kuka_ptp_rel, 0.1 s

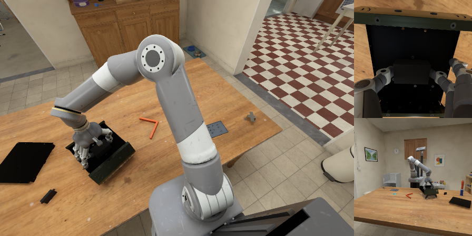R joints 4 42 56 104 -57 66 -66, 477 333 112, -2 2 -100, -44 90 3, 75, tips 0 -54 176, 30 95 176, 0 45 178, -30 95 176. Torso joints 679. Base. Camera 8 125 781, 56 -26 -79, -42 -91 0

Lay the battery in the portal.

PTP_REL {A1 -0.22, A2 0.23, A3 -0.20, A4 -0.04, A5 -0.13, A6 -0.22, A7 0.23}
GRIP(59.9)
